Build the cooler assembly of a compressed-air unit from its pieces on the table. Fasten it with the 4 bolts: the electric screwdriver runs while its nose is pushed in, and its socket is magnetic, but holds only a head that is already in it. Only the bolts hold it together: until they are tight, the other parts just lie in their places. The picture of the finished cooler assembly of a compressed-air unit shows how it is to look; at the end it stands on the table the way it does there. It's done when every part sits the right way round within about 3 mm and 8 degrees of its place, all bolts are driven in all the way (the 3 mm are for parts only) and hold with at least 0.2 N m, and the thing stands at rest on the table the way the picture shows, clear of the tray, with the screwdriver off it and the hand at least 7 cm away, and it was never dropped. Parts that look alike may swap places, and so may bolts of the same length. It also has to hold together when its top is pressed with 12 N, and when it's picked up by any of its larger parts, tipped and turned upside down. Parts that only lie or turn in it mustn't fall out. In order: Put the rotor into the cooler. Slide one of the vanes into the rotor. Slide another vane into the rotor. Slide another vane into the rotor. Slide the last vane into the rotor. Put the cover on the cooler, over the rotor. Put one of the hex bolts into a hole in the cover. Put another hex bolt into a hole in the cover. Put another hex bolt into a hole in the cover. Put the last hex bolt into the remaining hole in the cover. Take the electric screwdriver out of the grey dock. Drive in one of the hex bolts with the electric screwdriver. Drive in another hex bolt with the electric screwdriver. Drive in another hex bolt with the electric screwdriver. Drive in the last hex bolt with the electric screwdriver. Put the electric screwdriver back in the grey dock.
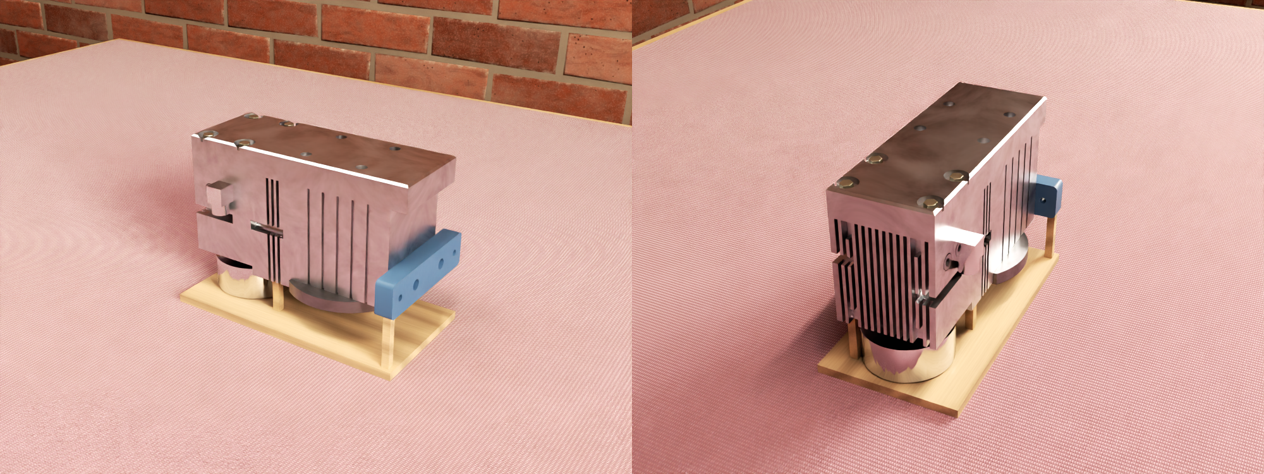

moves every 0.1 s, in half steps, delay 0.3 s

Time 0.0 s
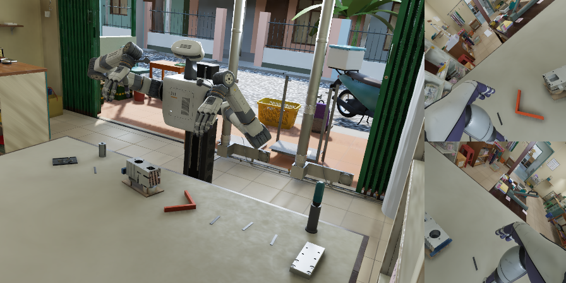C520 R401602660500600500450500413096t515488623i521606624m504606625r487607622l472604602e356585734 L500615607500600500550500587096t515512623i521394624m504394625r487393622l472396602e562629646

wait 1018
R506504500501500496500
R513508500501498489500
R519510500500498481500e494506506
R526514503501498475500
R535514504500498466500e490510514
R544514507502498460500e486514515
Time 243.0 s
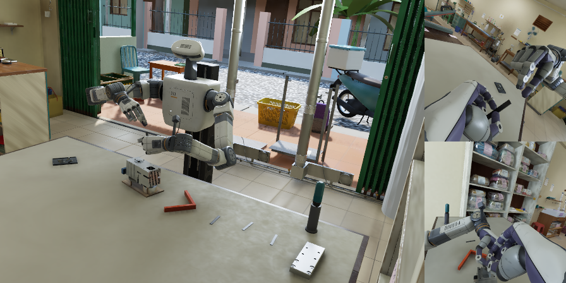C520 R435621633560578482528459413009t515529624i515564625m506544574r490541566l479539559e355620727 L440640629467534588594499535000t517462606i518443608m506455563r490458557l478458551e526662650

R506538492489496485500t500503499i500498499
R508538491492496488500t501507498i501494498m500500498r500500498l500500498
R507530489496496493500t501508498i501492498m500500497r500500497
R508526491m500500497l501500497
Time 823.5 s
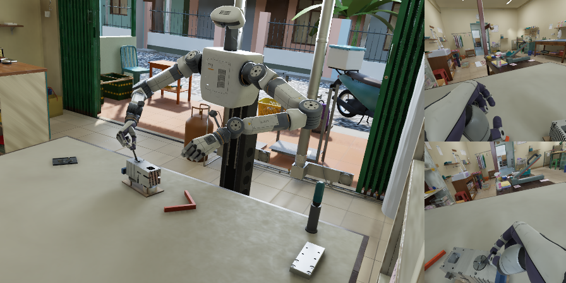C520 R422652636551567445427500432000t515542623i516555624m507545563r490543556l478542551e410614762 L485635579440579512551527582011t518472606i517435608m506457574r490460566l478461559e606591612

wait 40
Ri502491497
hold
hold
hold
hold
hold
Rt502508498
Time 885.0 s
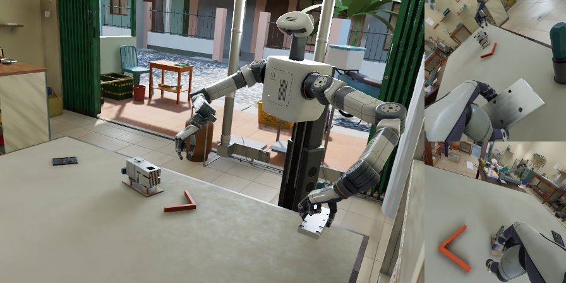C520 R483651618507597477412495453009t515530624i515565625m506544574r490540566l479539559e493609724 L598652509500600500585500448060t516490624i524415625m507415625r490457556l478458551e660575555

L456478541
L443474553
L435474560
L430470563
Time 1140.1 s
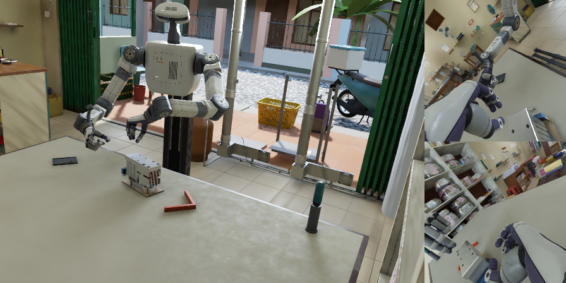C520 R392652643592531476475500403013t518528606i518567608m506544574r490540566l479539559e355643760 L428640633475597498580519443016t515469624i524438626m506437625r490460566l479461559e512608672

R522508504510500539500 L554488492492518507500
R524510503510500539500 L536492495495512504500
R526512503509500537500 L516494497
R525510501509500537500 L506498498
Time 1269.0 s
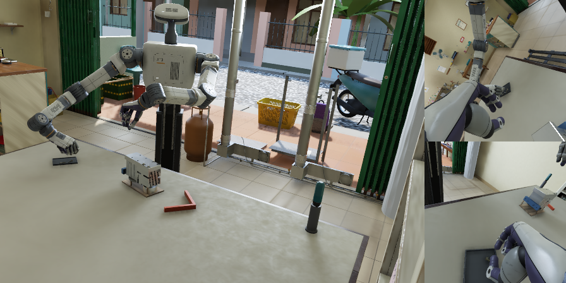C520 R339683672509596527599493491003t517534606i518560607m507544573r490540566l479539559e327619733 L416628640466593490568518429016t515469624i524438626m506438625r490460566l479461560e497598686

R502530499500502500500m500500501r500500501
R502526499
R502522499
R499516498
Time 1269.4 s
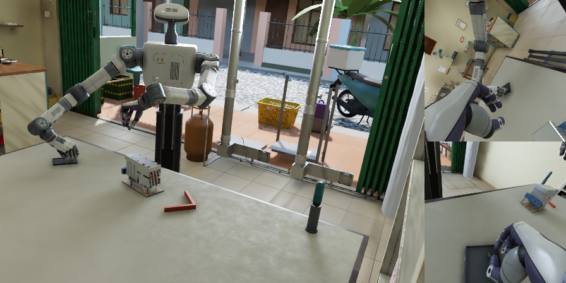C520 R338689672510596527599493490004t517533607i518561608m507544574r490540566l479539559e329621732 L416628640466593490568518429016t515469624i524438626m506438625r490460566l479461560e497598686

R499512498
hold
hold
hold
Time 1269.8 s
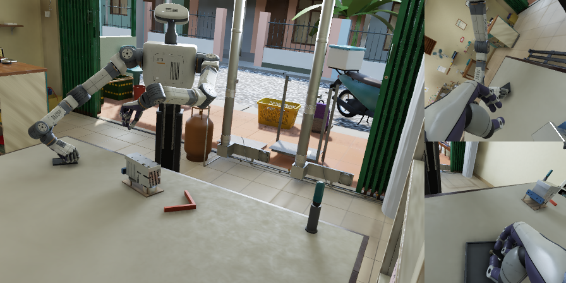C520 R339693672510596527599493490004t517533607i518561608m506544574r490540566l479539559e331622730 L416628640466593490568518429016t515469624i524438626m506438625r490460566l479461560e497598686

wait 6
R500502500
R500504500
R500504500
R500504500
hold
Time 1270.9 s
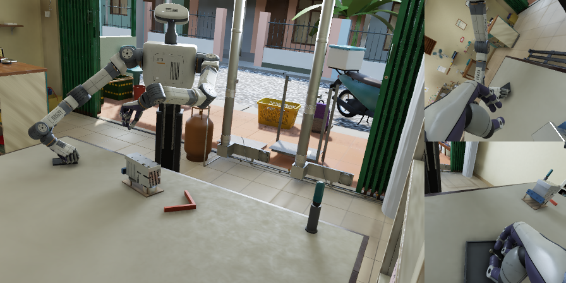C520 R339693672510596527599493490004t517533607i518561608m506544574r490540566l479539559e331622729 L416628640466593490568518429016t515469624i524438626m506438625r490460566l479461560e497598686

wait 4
Rt500501500i500499500
Rt500503499i500497499m500500499r500500499
R502504499t500505498i501495498m500500497r500500497l500500498
Rt500506498i501494497l501500497
R500502500m500500497r500500497
Rt500503499m500500497r500500497l501500497
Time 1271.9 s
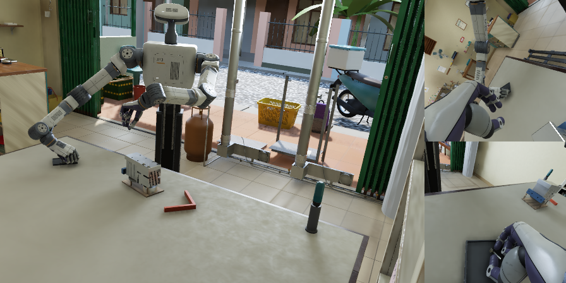C520 R339694672509596527599493490002t518535606i518560608m506544574r490540566l479539559e332622729 L416628640466593490568518429016t515469624i524438626m506438625r490460566l479461560e497598686

R500502500i500498500m500500497r500500497
R500504500m500500497r500500497l500500498
Rt500501500m500500497r500501497l500500498
R500506500t500500501i500499501m500500497l500501498
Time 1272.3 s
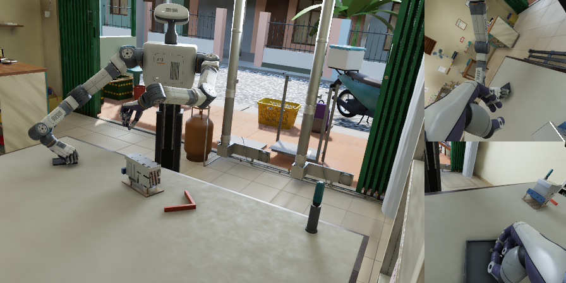C520 R339694672510596527599493490000t518540604i519555605m506544570r490540562l480539556e332622729 L416628640466593490568518429016t515469624i524438626m506438625r490460566l479461560e497598686

Rt500501500i500499500r500501499l500501499
R498504501t500503499i500498499m500501498r500501499
Rt500501500i500499500m500501500l499501500
Rt500502500m500500501r500501500
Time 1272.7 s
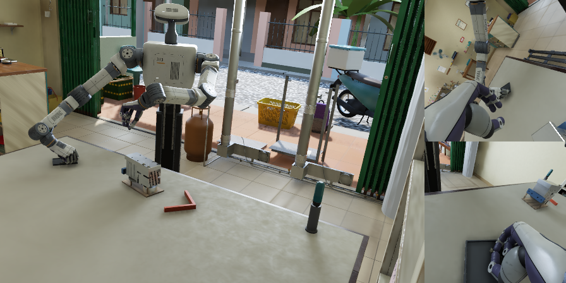C520 R339694671510596527599493490000t518540604i519554606m506544566r490541559l479540553e332622728 L416628640466593490568518429016t515469624i524438626m506438625r490460566l479461560e497598686

Ri500498499
Rt500503500i501497499m500499500
Rm500500499r500500499
Rt500503499i501496499l500501499
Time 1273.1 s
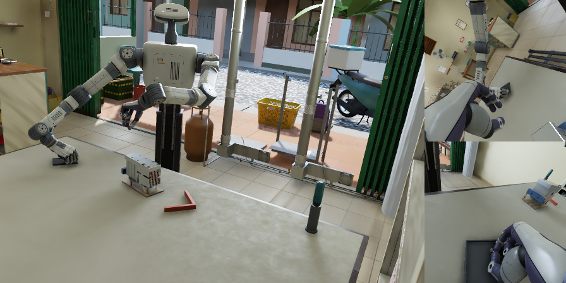C520 R339694671510596527599493490000t518540604i519554606m506544566r490542558l478541553e332622729 L416628640466593490568518429016t515469624i524438626m506438625r490460566l479461560e497598686

Rt500504498i500495498m500501498r500501498
Re528528502
Rl501500499
Rm500500499
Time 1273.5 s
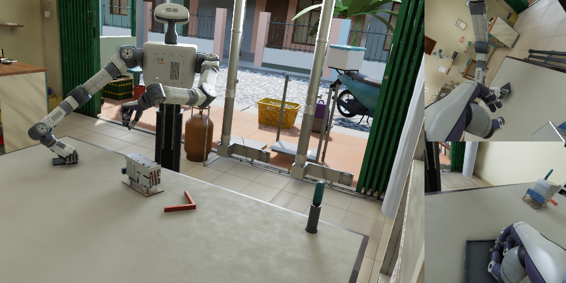C520 R339694671510596527599493490000t518540605i519554607m506544564r490542557l478542552e332622729 L416628640466593490568518429016t515469624i524438626m506438625r490460566l479461560e497598686

Rl500500499
R499506504501502502500
R497504509501510504500
R495504516502518506500
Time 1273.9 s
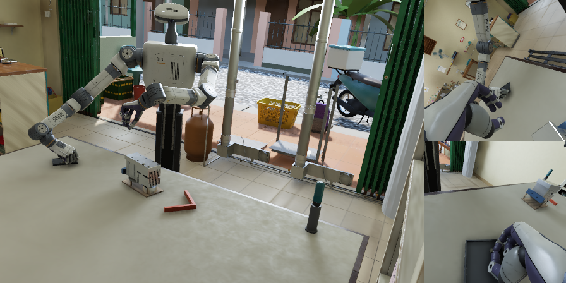C520 R339694671510596527599493490000t518540605i519554607m506545563r490543556l479542551e335626729 L416628640466593490568518429016t515469624i524438626m506438625r490460566l479461560e497598686

R491504519502520506500t500504499
R492504521502522508500
R491504519502522508500
R493502519502520506500
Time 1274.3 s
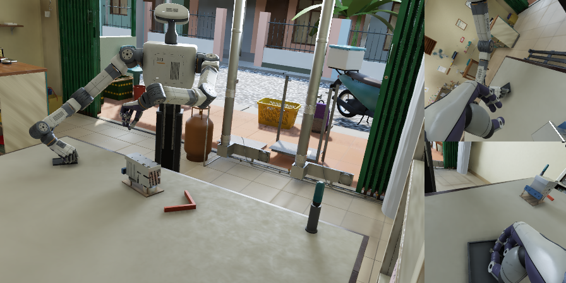C520 R338694674509596527598496480000t518540605i519554607m506545563r490543556l478542551e333627735 L416628640466593490568518429016t515469624i524438626m506438625r490460566l479461560e497598686

R495504512501512504500
R497504505
hold
hold
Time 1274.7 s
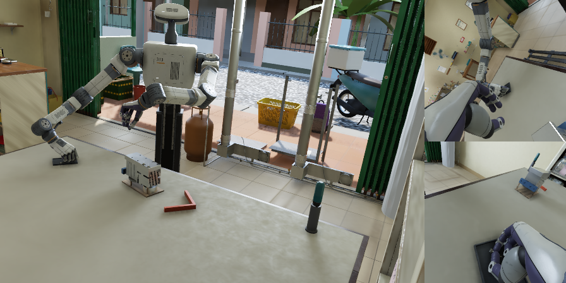C520 R337694677509596526595500468000t518540605i519554607m506545563r490543556l478542551e330628742 L416628640466593490568518429016t515469624i524438626m506438625r490460566l479461560e497598686

hold
hold
Re508506500
hold
hold
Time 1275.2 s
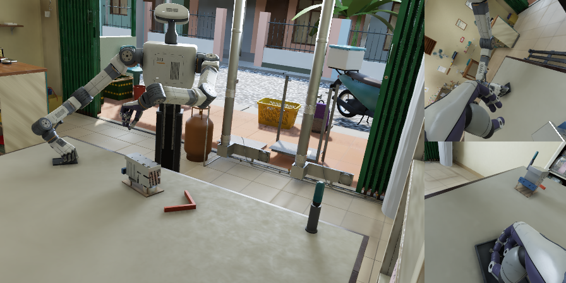C520 R337694677508596527595501467000t518540605i519554607m506545563r490543556l478542551e330628743 L416628640466593490568518429016t515469624i524438626m506438625r490460566l479461560e497598686

hold
hold
hold
hold
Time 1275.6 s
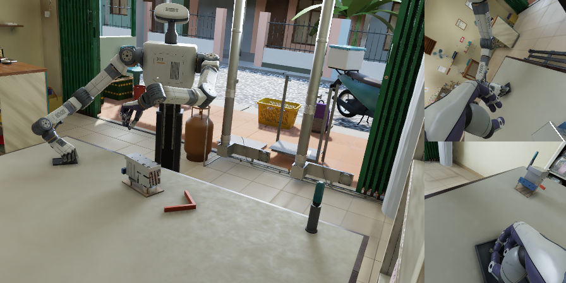C520 R337694677508596527595501467000t518540605i519554607m506545563r490543556l478542551e331628743 L416628640466593490568518429016t515469624i524438626m506438625r490460566l479461560e497598686

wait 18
Ri501495497
hold
hold
hold
hold
hold
hold
hold
hold
hold
hold
hold
hold
Rt501502499i501497498
Rt500501500i500499500
Rt500498500i500502500
Rt499496500i499504500
Rt500495501
Ri499503501
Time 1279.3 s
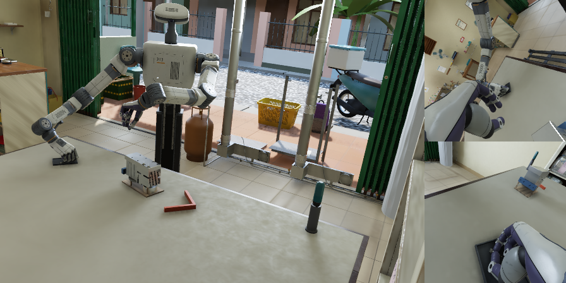C520 R337694677508596527595501467000t518540605i519554607m506545563r490543556l478542551e331628743 L416628640466593490568518429016t515469624i524438626m506438625r490460566l479461560e497598686

Rt500497501
Ri500502501
Ri500503501
R499502498
R499502496t500498501
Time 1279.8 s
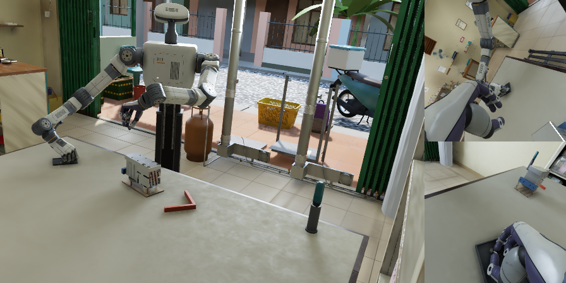C520 R337694677508596527595501467001t518536605i519558606m506545563r490543556l478542551e331629743 L416628640466593490568518429016t515469624i524438626m506438625r490460566l479461560e497598686

R498502492i499502501
R495502491
R495502489
R497502490
Rt499500500i499500501
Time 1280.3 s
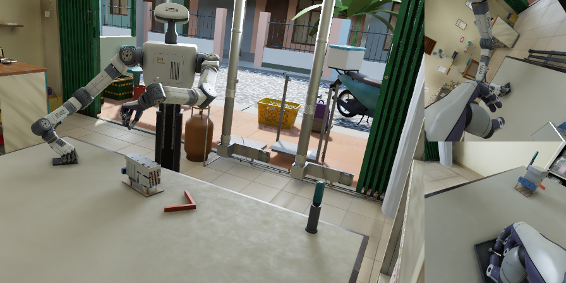C520 R336694676508596527595501468003t518535605i518560607m506545563r490543556l478542551e331628742 L416628640466593490568518429016t515469624i524438626m506438625r490460566l479461560e497598686

Rt499499501i499501501m500499512r500497510l501497509
Rt500502500i500499500m500499511r500497509l501498508
R499504498t501505499i501496499m500500505r500499504l501499504
Rt501506498i501495498m500500497r500500497l500500497
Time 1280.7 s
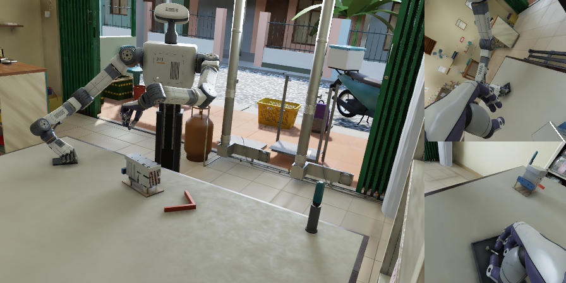C520 R336694675509596527595501468003t518534605i518560607m506545563r490543557l478541551e332628740 L416628640466593490568518429016t515469624i524438626m506438625r490460566l479461560e497598686

Rm500500497r500500497l501500497
Rt500503499i500497499m500500497r500500497l501501498
R498502501m500500497r500500497l500501498
Rm500500497l500500498
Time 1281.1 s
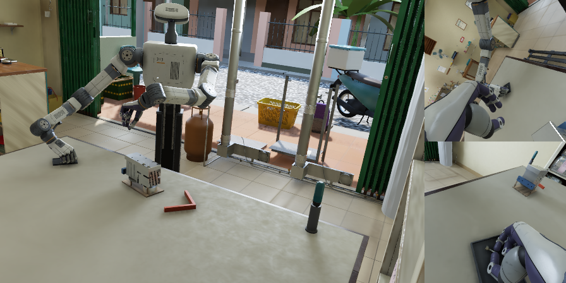C520 R336694675508596527595501468000t519539604i519556605m506544570r490540562l479539556e332628740 L416628640466593490568518429016t515469624i524438626m506438625r490460566l479461560e497598686

Ri500498500m500500497r500501497l500500498
R500504500t499500501i500499501m500500497l500501498
Ri500500501m500501498l500501499
Rt499499501m500501501r499501501l500501501
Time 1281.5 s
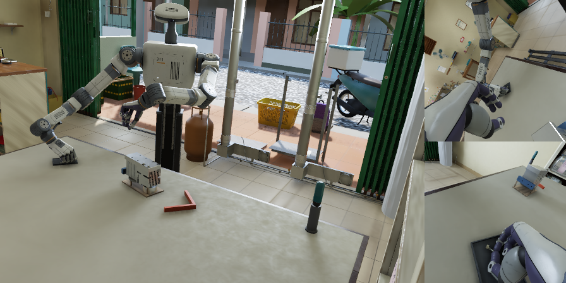C520 R336694675508596527595501468000t519540604i519555606m507544566r490540558l479540553e332628740 L416628640466593490568518429016t515469624i524438626m506438625r490460566l479461560e497598686

Rt500501500i500499500m500500503r499501502l500500502
Rt500503499i500497499m500500501r500501501l500500501
Rm500500499r500501499l500500499
Rt500504499i501496499m500501498r500501498
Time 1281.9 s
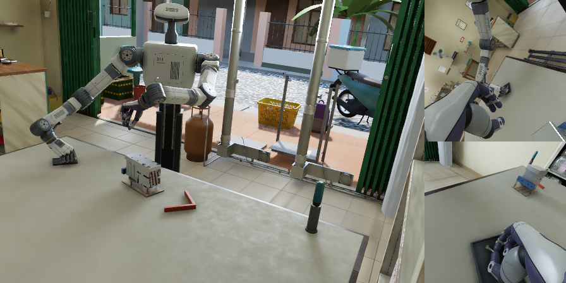C520 R336694675508596526595501467000t518540605i519555606m507544566r490542558l479541553e332628740 L416628640466593490568518429016t515469624i524438626m506438625r490460566l479461560e497598686

Rm500501498r500501498l500501498
R499504502t500504498
Rt500505498m500500499r500500499
R501504502i500496498m500500499
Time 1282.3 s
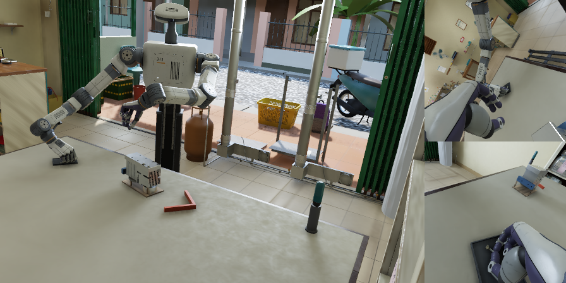C520 R336694675508596526595501467000t518540605i519555606m507545564r490543557l478541552e332628740 L416628640466593490568518429016t515469624i524438626m506438625r490460566l479461560e497598686

hold
Re518516497
hold
R500504500
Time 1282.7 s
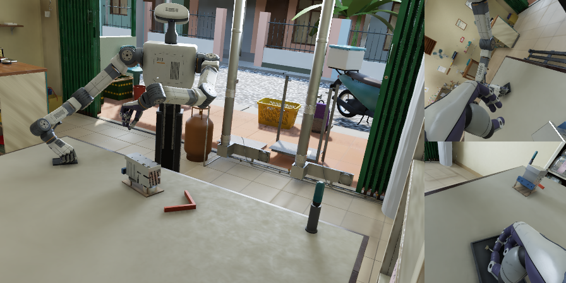C520 R336694675508596526595501467000t518540605i519555606m507545563r490543556l478542551e332628740 L416628640466593490568518429016t515469624i524438626m506438625r490460566l479461560e497598686

hold
hold
hold
hold
hold
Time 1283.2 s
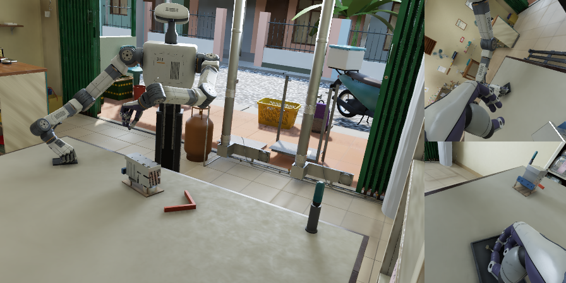C520 R336694675508596526595501468000t518540605i519555607m507545563r490543556l478542551e334630740 L416628640466593490568518429016t515469624i524438626m506438625r490460566l479461560e497598686

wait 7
Rt500504498
R500498500t500503499i501497499 L500502500
R500492500
R502478499503502497500t500502499 L500504500
R503466497505506494500t500501499i500498499m500499501r500500501l500499501 L500504500
R506454494509510489500m500499502 L498506501
R510446493514514485500t500502499m500499503r500499502l501499502 L496508499
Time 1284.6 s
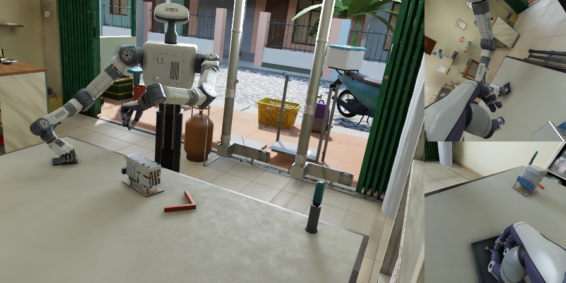C520 R336693675509596527595501467000t518540606i519555607m507545563r490543556l478542551e334630740 L416628640466593490568518429016t515469624i524438626m506438625r490460566l479461560e497598686

R514440490518516482500 L496512499
R517436486521520479500 L498512499
R520434483522522476500 L498510499e499496498
R524436484521522475500e492486488 L496510499
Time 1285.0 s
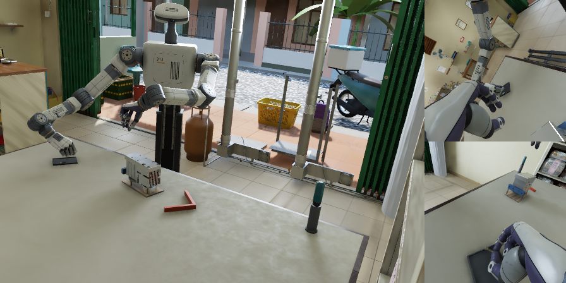C520 R338681674521592534591495458000t518540605i519555607m507544565r490542558l479541553e333628739 L416630640466593490568518429016t515469624i524438626m506438625r490460566l479461560e496598686

R526440484521522475500e486484494 L496510499e501492498
R529446485522522476500e486486496 L494510502
R539452478524522476500 L496510499
R552462472522522476500 L496510499e499494498
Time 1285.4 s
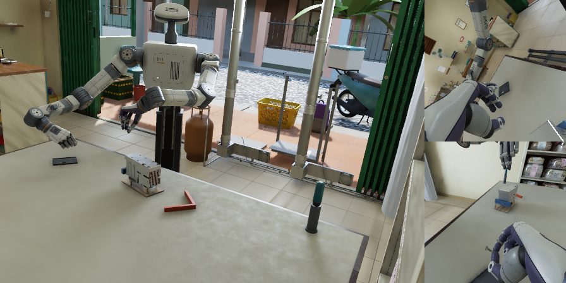C520 R344668671541581542582488444000t518540605i519555607m507544566r490542559l479541553e331626736 L415632640466593491568518429016t515469624i524438626m506438625r490460566l479461560e496598686

R568472462522522476500 L497510497
R579482459522522476500 L497510497e499490496
R585486457522522476500 L496510499
R590488458522522476500 L496510501
